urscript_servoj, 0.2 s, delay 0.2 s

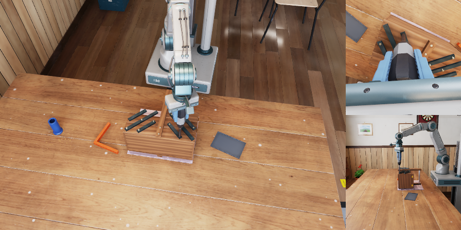R joints -17 20 -1 92 0 68 -17, 547 138 1081, 1 -1 -100, 54 -84 1, 34. Torso joints 507. Base. Camera 1179 246 1937, -59 -13 -80, -22 98 0
servoj([-0.2971, 0.3530, -0.0257, 1.6021, 0.0056, 1.1814, -0.2979])
rq_move(176)
set_torso([0.507])
set_base([0.000, 0.000, 0.0000])

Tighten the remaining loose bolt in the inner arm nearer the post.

servoj([-0.2963, 0.3571, -0.0254, 1.6082, 0.0072, 1.1728, -0.2987])
rq_move(199)
set_base([0.000, 0.000, 0.0003])
